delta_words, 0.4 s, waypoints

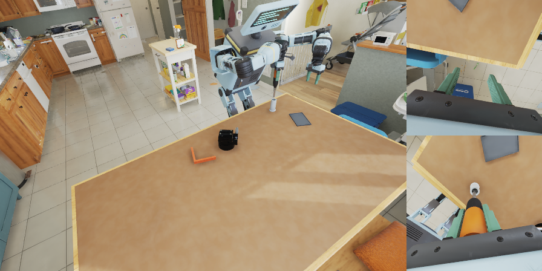R 440 598 1298, 1 100 0, -2 0 -100, 36. L 718 675 1354, 0 100 0, -48 0 88, 60. Base. Camera 1617, -7 63 77, 99 11 0

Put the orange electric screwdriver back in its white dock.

R left 1 up 1 tipaway 0 close 36 L left 1 near 1 tipaway 0
